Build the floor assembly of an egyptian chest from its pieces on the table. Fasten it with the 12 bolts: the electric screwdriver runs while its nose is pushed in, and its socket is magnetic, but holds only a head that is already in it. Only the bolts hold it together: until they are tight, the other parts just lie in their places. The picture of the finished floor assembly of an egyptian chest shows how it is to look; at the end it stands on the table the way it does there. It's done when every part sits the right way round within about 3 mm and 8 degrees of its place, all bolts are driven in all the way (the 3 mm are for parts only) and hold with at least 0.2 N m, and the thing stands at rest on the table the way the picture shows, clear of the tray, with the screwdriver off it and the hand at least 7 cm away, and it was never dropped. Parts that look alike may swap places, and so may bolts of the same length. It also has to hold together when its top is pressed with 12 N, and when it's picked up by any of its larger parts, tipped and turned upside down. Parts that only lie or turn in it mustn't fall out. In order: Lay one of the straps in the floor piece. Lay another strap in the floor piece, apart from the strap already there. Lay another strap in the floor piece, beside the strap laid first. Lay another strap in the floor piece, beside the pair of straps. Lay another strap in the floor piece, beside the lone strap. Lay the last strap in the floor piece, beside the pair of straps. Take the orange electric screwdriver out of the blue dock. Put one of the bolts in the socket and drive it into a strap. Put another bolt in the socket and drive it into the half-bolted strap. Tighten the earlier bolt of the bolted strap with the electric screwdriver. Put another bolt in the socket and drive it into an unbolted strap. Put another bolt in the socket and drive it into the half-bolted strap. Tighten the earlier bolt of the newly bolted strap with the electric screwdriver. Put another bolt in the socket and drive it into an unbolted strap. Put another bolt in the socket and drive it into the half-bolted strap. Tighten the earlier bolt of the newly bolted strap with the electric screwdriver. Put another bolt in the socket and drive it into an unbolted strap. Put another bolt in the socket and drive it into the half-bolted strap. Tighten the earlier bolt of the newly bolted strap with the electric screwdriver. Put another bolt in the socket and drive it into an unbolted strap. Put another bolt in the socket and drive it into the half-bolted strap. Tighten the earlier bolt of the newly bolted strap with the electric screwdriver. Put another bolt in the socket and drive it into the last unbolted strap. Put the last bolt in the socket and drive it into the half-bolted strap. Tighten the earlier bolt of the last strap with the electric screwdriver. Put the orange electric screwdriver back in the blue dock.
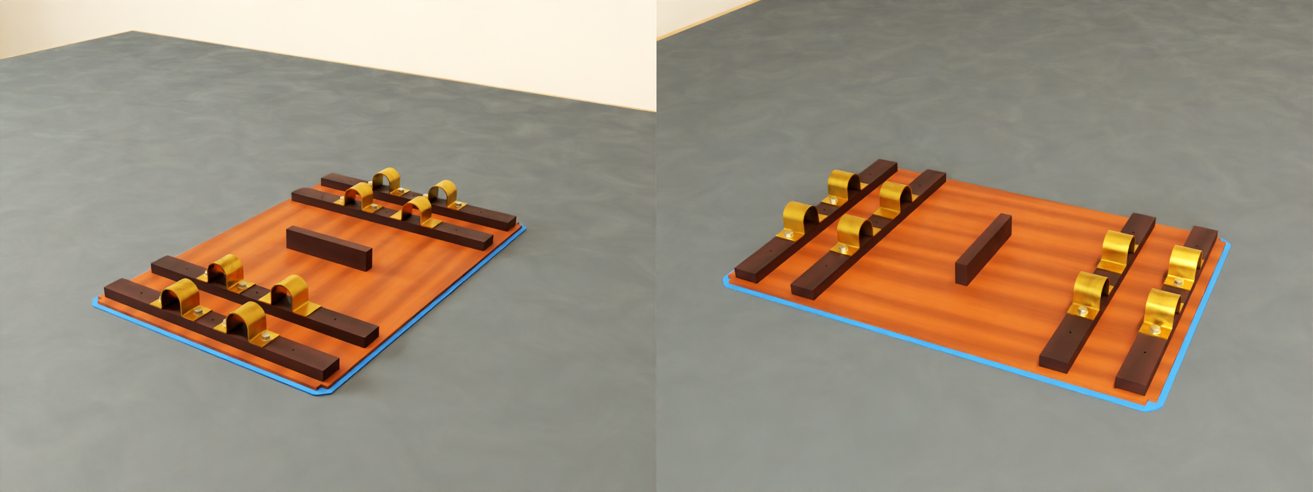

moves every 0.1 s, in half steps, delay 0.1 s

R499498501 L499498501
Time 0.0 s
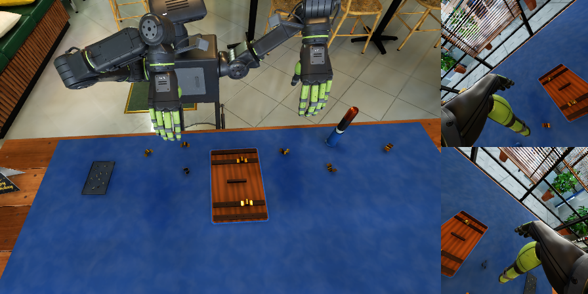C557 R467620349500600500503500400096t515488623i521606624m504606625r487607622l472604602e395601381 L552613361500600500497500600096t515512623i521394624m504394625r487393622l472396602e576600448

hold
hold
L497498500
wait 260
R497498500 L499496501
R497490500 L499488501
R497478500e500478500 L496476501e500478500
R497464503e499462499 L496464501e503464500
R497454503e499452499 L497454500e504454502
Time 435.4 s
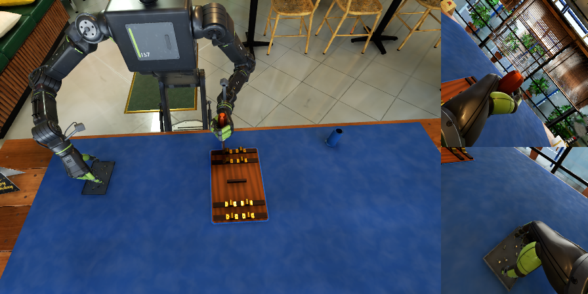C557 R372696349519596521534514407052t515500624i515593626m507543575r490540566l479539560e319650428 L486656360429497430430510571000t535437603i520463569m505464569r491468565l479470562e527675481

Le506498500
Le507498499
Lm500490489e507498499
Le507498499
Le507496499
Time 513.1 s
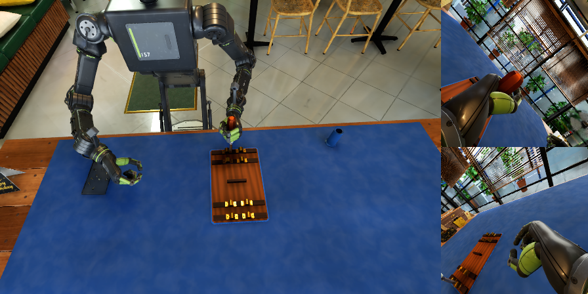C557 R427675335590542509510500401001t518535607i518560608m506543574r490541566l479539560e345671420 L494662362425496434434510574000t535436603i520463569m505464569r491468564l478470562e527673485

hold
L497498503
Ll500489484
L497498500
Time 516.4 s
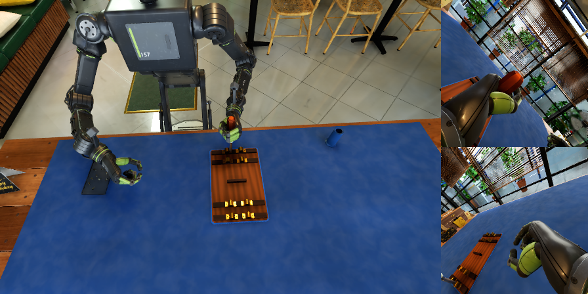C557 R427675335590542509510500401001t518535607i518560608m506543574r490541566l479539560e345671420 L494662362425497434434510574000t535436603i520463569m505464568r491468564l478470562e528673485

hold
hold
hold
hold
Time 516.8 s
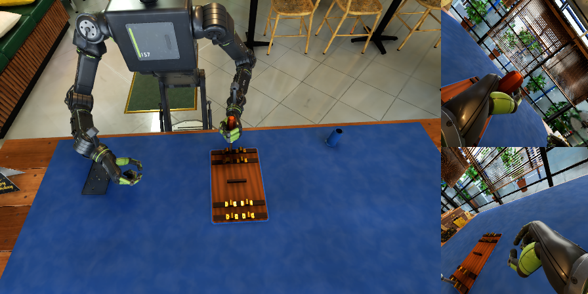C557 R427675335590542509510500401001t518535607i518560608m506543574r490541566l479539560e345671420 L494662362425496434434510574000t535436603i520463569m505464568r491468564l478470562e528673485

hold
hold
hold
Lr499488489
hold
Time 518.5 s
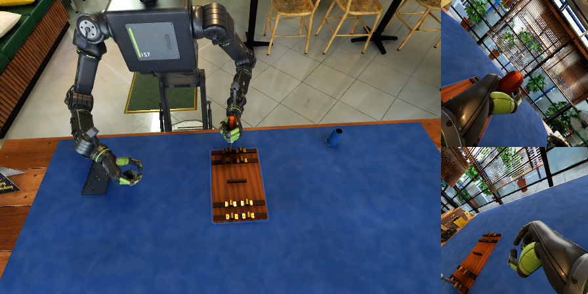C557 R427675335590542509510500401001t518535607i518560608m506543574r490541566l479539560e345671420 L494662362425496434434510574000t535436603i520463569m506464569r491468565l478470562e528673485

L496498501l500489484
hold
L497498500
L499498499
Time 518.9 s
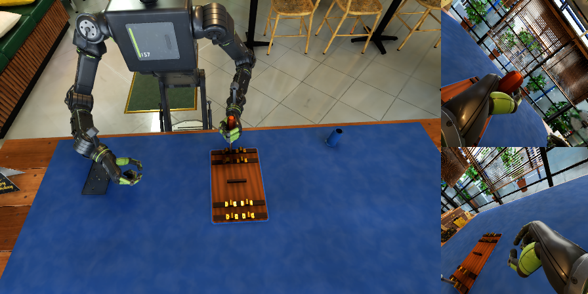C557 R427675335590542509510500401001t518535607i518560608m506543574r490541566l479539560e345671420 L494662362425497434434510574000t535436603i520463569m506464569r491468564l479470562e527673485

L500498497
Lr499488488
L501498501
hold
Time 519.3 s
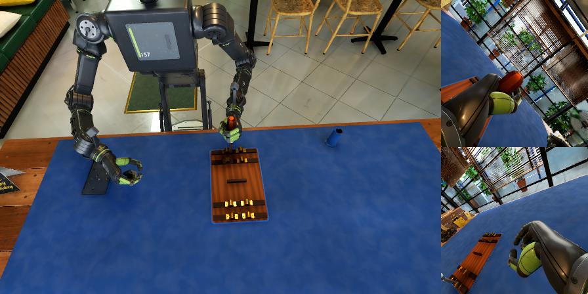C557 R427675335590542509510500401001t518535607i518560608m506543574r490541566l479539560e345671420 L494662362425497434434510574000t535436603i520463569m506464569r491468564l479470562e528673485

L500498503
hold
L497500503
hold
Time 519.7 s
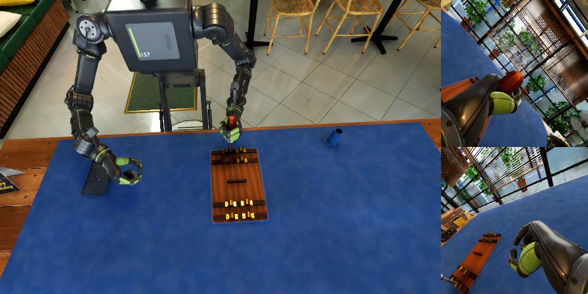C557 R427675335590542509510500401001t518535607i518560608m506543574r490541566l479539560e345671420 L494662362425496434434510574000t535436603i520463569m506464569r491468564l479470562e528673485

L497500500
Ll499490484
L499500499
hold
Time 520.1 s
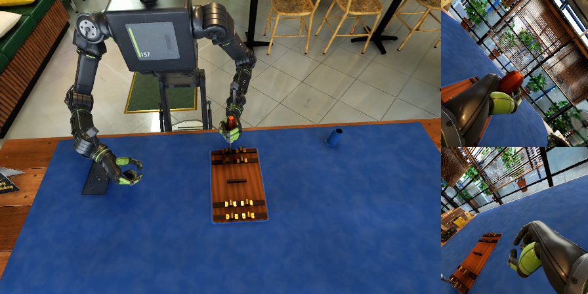C557 R427675335590542509510500401001t518535607i518560608m506543574r490541566l479539560e345671420 L493662362425497434434510574000t535436603i520463569m506464569r491468564l478470562e528673485

L500500500
hold
hold
Lm499490490
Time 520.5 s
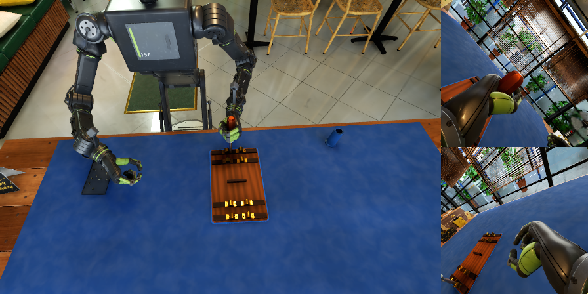C557 R427675335590542509510500401001t518535607i518560608m506543574r490541566l479539560e345671420 L493662362425497434434510574000t535436603i520463569m505464569r491468564l478470562e528673485

hold
hold
hold
hold
Li501490490
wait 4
Lm500490489
Li501490489
hold
hold
L500502500
L499504501
L499506501
L499508501
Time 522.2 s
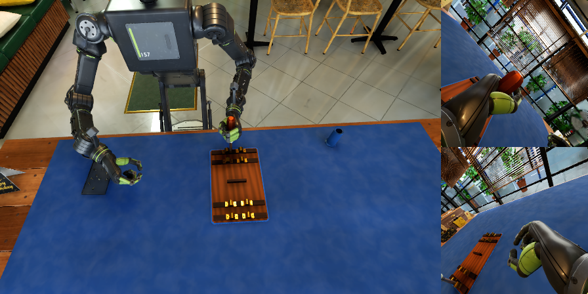C557 R427675335590542509510500401001t518535607i518560608m506543574r490541566l479539560e345671420 L493662362425497434434511574000t535436603i520463569m505464569r491468564l478470562e527673485

R500498500 L499508501l500489485
R500498500501500501500 L499508501m500490490
hold
L500506500
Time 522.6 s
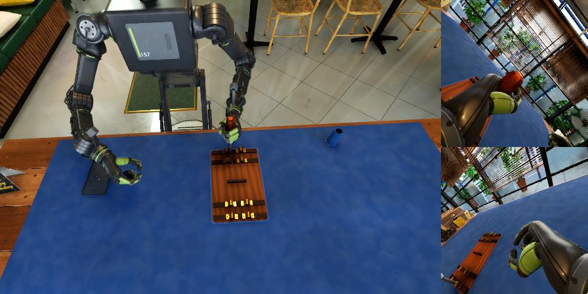C557 R427675335590543509510500401001t518535607i518560608m506543574r490541566l479539560e345671420 L493663362425498434434511575000t535436603i520463569m505464569r491468564l479470562e527674485

hold
hold
hold
hold
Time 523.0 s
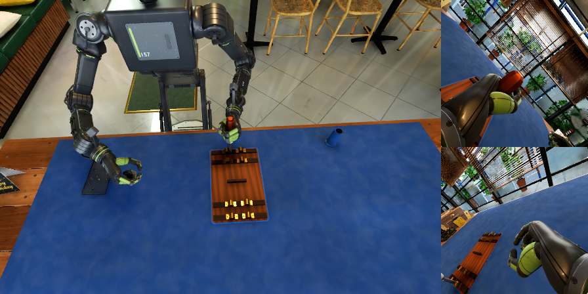C557 R427675335590543510510501401001t518535607i518560608m506543574r490541566l479539560e345671420 L493663362425498434434511575000t535436603i520463569m506464569r491468564l479470562e527674485

hold
hold
L500504500
L501500501i502490489l499490484
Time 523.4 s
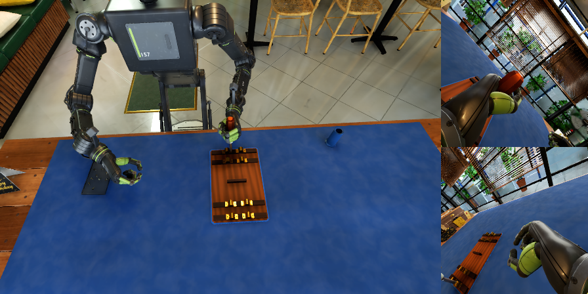C557 R427675335590543510510501401001t518535607i518560608m506543574r490541566l479539560e345671420 L493663362425498434434511575000t535436603i520463569m506464569r491468564l479470562e527674485

L501498501
L503498500
L503500500500500503500
L500500500i501490489
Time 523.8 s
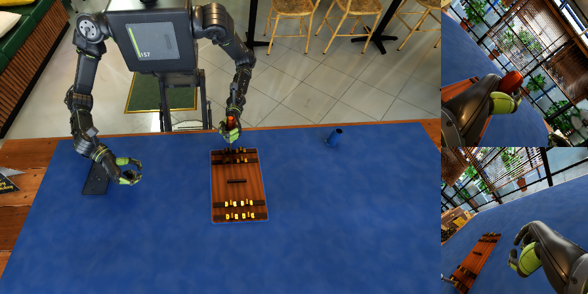C557 R427675335590543510510501401001t518535607i518560608m506543574r490541566l479539560e345671420 L493662362425498434434511575000t535436603i520463569m506464569r491468564l478470562e528673485

Ll500490484
hold
hold
Lm500490489
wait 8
Lr498489488
L501500501l499490484
hold
L501498501i501490489
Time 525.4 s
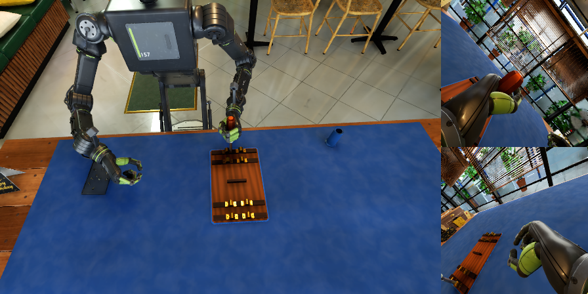C557 R427675335590543510510501401001t518535607i518560608m506543574r490541566l479539560e345671420 L493662362425497434434511575000t535436603i520463569m506464569r491468564l478470562e528673485

L501496499
L501496499
L503494500
hold
hold
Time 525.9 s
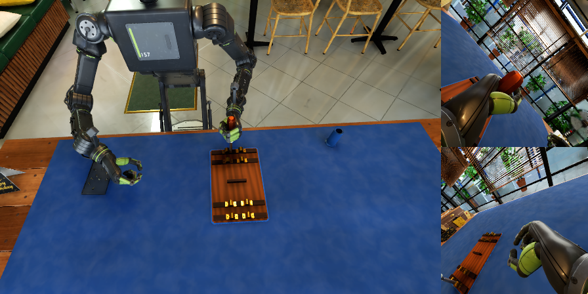C557 R427675335590543510510501401001t518535607i518560608m506543574r490541566l479539560e345671420 L494662362425497434434510575000t535436603i520463569m506464569r491468564l478470562e528673485

hold
hold
Lm499490489
hold
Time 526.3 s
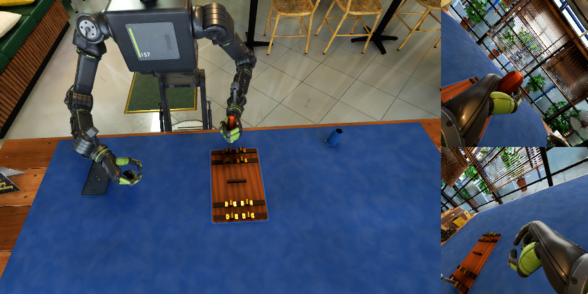C557 R427675335590543510510501401001t518535607i518560608m506543574r490541566l479539560e345671420 L494661362425496434434510575000t535436603i520463569m505464569r490468564l478470562e528673485

Ll500490484
hold
Lr499488488
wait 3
Ll500490483
Lm500490490
L497498500
L499500499
hold
Li501490488
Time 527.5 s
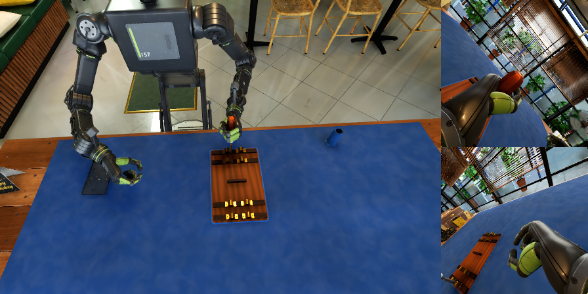C557 R427675335590543510510501401001t518535607i518560608m506543574r490541566l479539560e345671420 L494662362425496434434510575000t535436603i520463569m505464569r491468564l478470562e528673485

L500498503
L501498504
L498498504
hold
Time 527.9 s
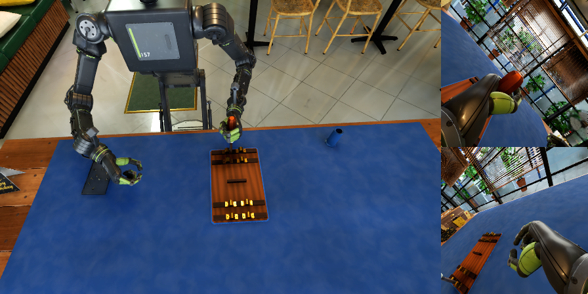C557 R427675335590543510510501401001t518535607i518560608m506543574r490541566l479539560e345671420 L494662362425496434434510575000t535436603i520463568m505464569r491468564l478470562e528673485

L497498503
L496498501l500489484
L497498500i501490489
L499498499m500490489
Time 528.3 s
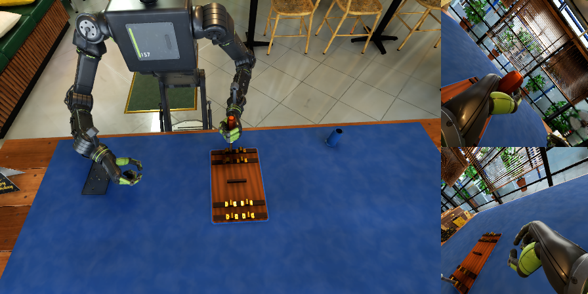C557 R427675335590543510510501401001t518535607i518560608m506543574r490541566l479539560e345671420 L493662362425497434434511575000t535436603i520463568m505464569r491468564l479470562e527673485

L501498499
hold
L501498501
L500498503
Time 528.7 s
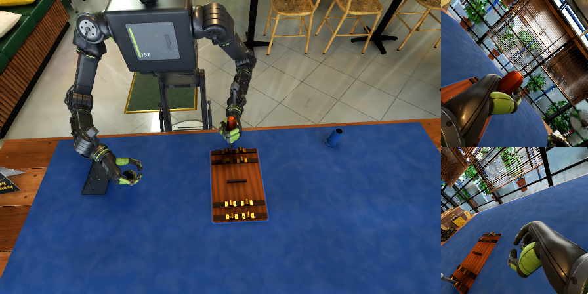C557 R427675335590543510510501401001t518535607i518560608m506543574r490541566l479539560e345671420 L494662362425497434434510575000t535436603i520463569m505464568r491468564l479470562e528673485

L498498504
hold
L497498503m500490490
hold
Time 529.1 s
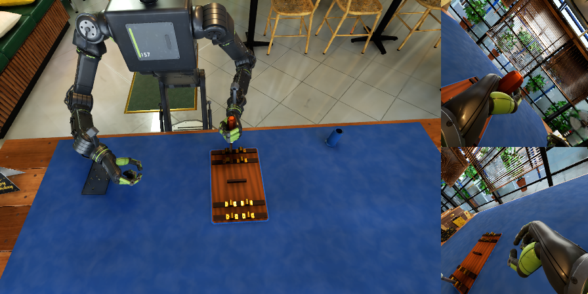C557 R427675335590543510510501401001t518535607i518560608m506543574r490541566l479539560e345671420 L494662362425496434434511575000t535436603i520463569m505464568r491468564l479470562e527674485

L497498500
hold
hold
L500498500l499490484
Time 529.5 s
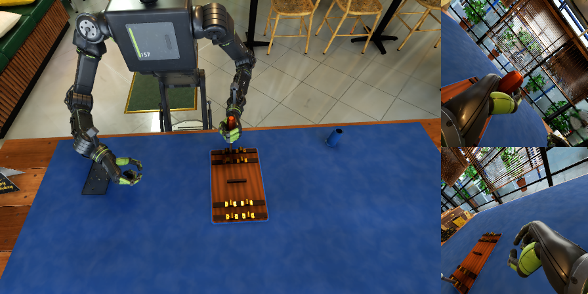C557 R427675335590543510510501401001t518535607i518560608m506543574r490541566l479539560e345671420 L493662362425497434434511575000t535436603i520463569m506464569r491468564l479470562e528673485

Li502490489
L499498501
hold
hold
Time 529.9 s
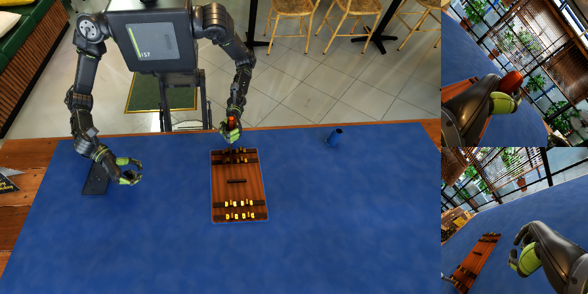C557 R427675335590543510510501401001t518535607i518560608m506543574r490541566l479539560e345671420 L494662362425497434434511575000t535437603i520463569m506464569r491468564l478470562e528673485

Li501490489
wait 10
L499500501
L499502501
L497504500l500489485
L497508500
L499508499
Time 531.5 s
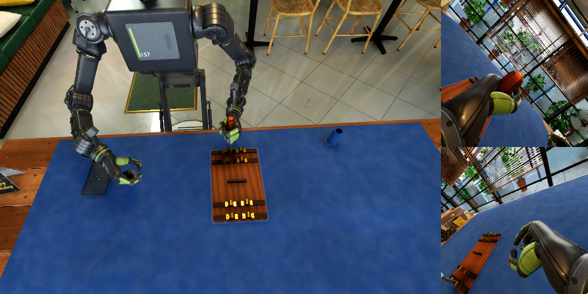C557 R427675335590543510510501401001t518535607i518560608m506543574r490541566l479539560e345671420 L493662362425497434434511575000t535436603i520463569m506464569r491468564l478470562e528674485

L499510499
hold
hold
hold
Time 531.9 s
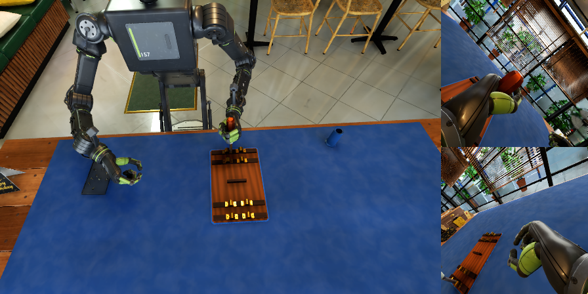C557 R427675335590543510510501401001t518535607i518560608m506543574r490541566l479539560e345671420 L493663362425498434435511575000t535436603i520463569m506464569r491468564l479470562e528674484

hold
hold
hold
hold
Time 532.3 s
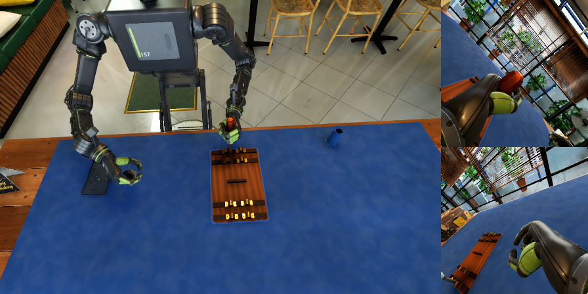C557 R427675335590543510510501401001t518535607i518560608m506543574r490541566l479539560e345671420 L493663362425498434435511575000t535436603i520463569m506464569r491468564l479470562e528674484

hold
hold
L500502500
L500500500
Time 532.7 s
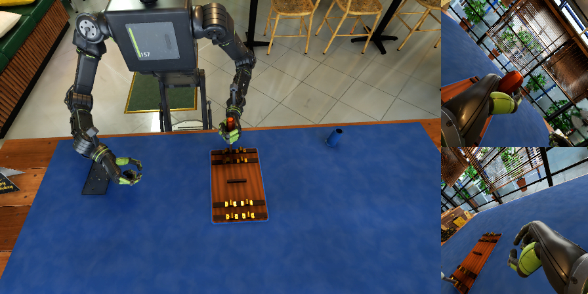C557 R427675335590543510510501401001t518535607i518560608m506543574r490541566l479539560e345671420 L493663362425498434435511575000t535436603i520463569m506464569r491468564l479470562e528674485

L501498501
L501498501l499490484
L500498500
hold
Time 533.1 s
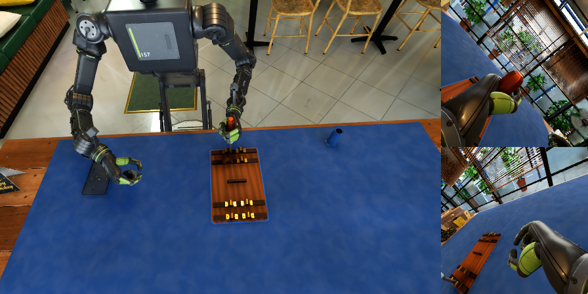C557 R427675335590543510510501401001t518535607i518560608m506543574r490541566l479539560e345671420 L493662362425498434434511575000t535436603i520463569m506464569r491468564l478470562e528674485

hold
L499500501
hold
Li501490490
Lm499490490
hold
hold
hold
Li501490489
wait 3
Lm500490489
R490502501498506504500
R477508502498514510500 L500502500
R459516506501528518500 L499504501
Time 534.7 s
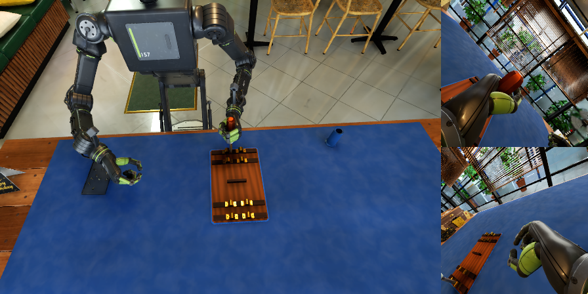C557 R426675335589545507507500400001t518535607i518560608m506543574r490541566l479539560e343671422 L493663362425498434434511575000t535436603i520463569m505464569r491468564l478470562e528674485

R442522508502542526500 L499506501
R433524508505550531500 L500508500
R429528507508554531500 L499508499
R428530502511556531500 L499508499
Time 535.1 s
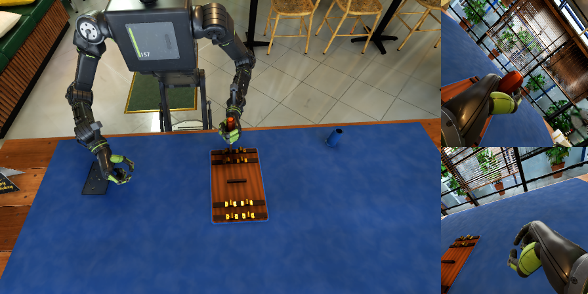C557 R415680336579559485481501402001t518535607i518560608m506543574r490541566l479539560e342674430 L493663362425498434435511575000t535436603i520463569m505464569r491468564l478470562e527674485

R426532501515556533500
R428530500519556532500 L501506499
R426532498520556530500 L501506499
R428532500523556527500
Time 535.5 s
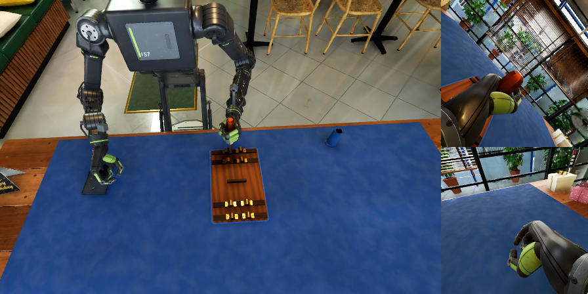C557 R398687336553577464443501418001t518535607i518560608m506543574r490541566l479539560e350680435 L493664362425498434435511575000t535436603i520463569m505464569r491468564l478470562e527674484

R429532498526556525500
R431532497529556522500
R429534495531554518500
R439534494529546513500e524492452
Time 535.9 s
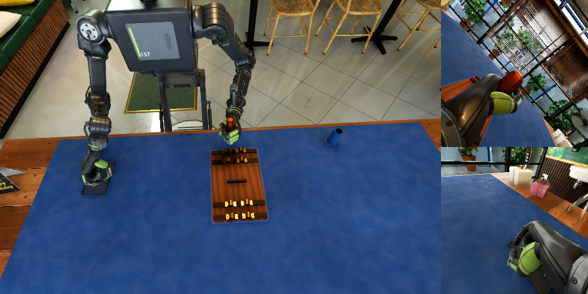C557 R381695335522591464414500449001t518535607i518560608m506543574r490541566l479539560e359681429 L493664362425498434435511575000t535436603i520463569m505464569r491468564l478470562e527674484

R453532497524536510500 Ll500489484
R472526499514524506500 Lm500490489r499489487
R487518498506510503500
R497508500
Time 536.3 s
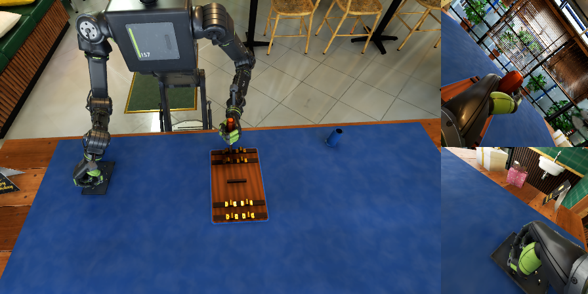C557 R369702335507597475403500474001t518535607i518560608m506543574r490541566l479539560e363680421 L493664361425498434434511575000t535436603i520463569m505464569r491468564l479470562e527674485

R500502500501500501500
R500500500
R500500500
L501502499500498503500
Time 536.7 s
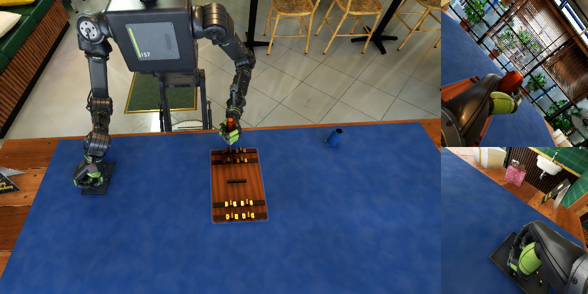C557 R369703335506597476403499475001t518535607i518560608m506543574r490541566l479539560e363680421 L493664362425498434435511575000t535436602i520463569m506464569r491468564l479470562e527674484

L501500499500496503500l499490484
L503498500500492503500
L504494502500492503500
L504490502500492503500
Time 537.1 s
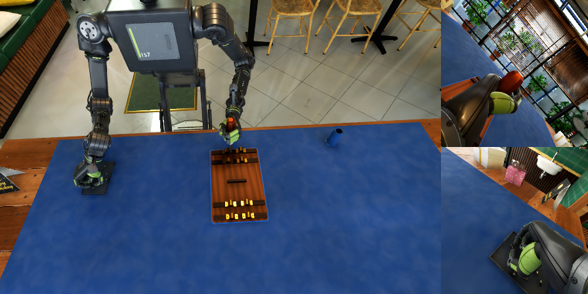C557 R369703335506597476403499475001t518535607i518560608m506543574r490541566l479539560e363680421 L494663361427498432432511572000t535436602i520463569m506464569r491468564l478470562e525675485

L503488500
L500484503
L497482503i502490488
L499490501
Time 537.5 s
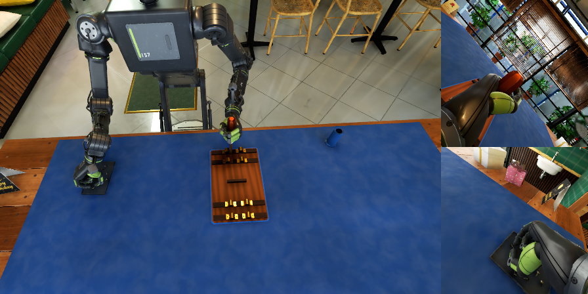C557 R369703335506597476403499475001t518535607i518560608m506543574r490541566l479539560e363680421 L494661361429496430430510571000t535436602i520463569m505464569r491468564l478470562e524675485

hold
hold
Lr498488488
hold
Li501490489
L499498501
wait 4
Ll500490483
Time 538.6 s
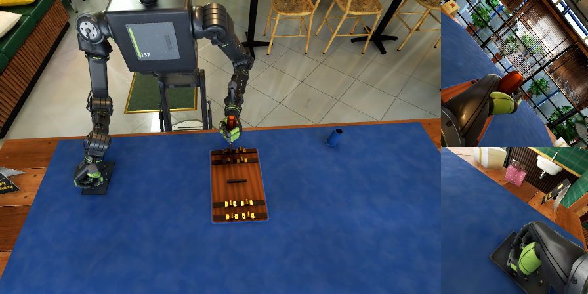C557 R369703335506597476403499475001t518535607i518560608m506543574r490541566l479539560e363680421 L494661361429497430430510571000t535436602i520463569m505464569r491468564l478470562e525675485

L499496501
L499492501501502499500
L497488503501504499500
L493482504500506500500
L487480504500508500500e530486491
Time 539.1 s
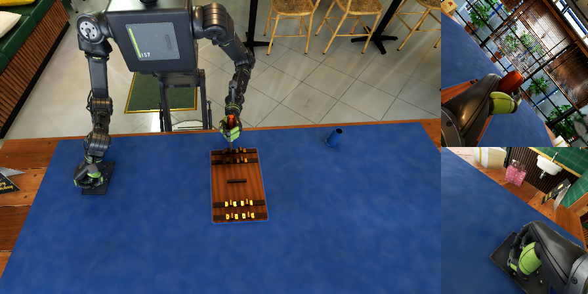C557 R369703335506597476403499475001t518535607i518560608m506543574r490541566l479539560e363680421 L494659361428497431431510572000t535436602i520463569m505464568r491469564l478470562e527674485

L479484501
L473490501500504497500l500489484e509500489
L470494501e500504492
L470500501
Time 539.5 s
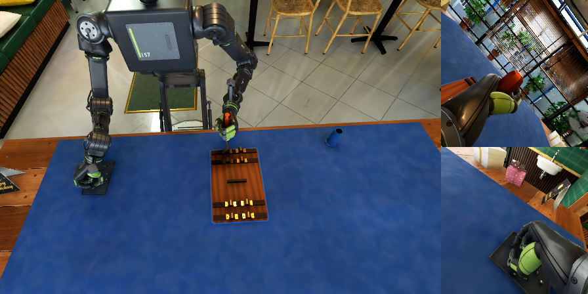C557 R369703335506597476403499475001t518535607i518560608m506543574r490541566l479539560e363680421 L489657362425496434434511575000t535436602i520463569m506464568r491468564l479470562e529673483

L479506501
L489512503r499488489
L496514501
L499516501
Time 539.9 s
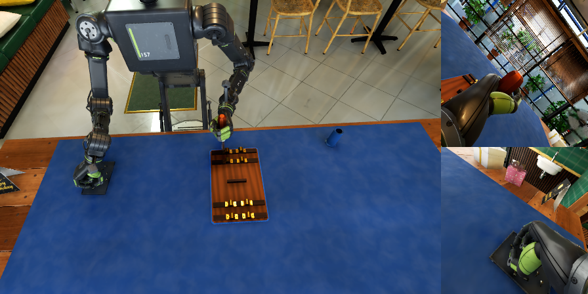C557 R369703335506597476403499475001t518535607i518560608m506543574r490541566l479539560e363680421 L485659362425496434434511575000t535436602i520463569m506464568r491468564l479470562e525676483

L500514500501500499500
L499510499
L497506500i501490489
L497506500
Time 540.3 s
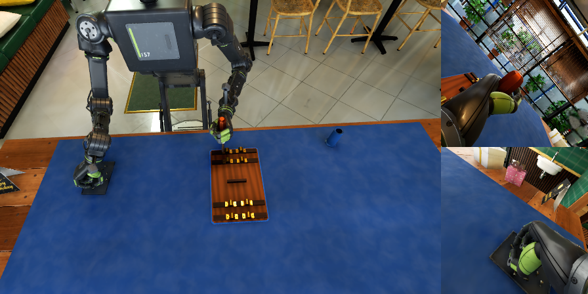C557 R369703335506597476403499475001t518535607i518560608m506543574r490541566l479539560e363680421 L485662361425496434434511575000t535436602i520463569m506464568r491468564l479470562e523676483

L500508500
L500508500
L503508500
hold
